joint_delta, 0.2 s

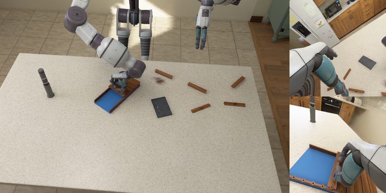R joints 84 11 -115 79 82 -99 -153, 588 -47 39, 19 -14 -97, -62 -79 0, 5, tips 25 39 133, 27 73 135, 9 56 78. L joints 21 69 7 130 63 -88 34, 520 417 440, 0 -1 -100, -100 0 0, 119, tips 21 14 152, 30 -130 154, 6 -130 154. Torso joints 559. Base. Camera 1721 210 1376, -63 -4 -77, -8 100 1

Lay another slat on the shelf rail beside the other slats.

R499500497505492507491495t501505499i501496498m500500500 B500500500
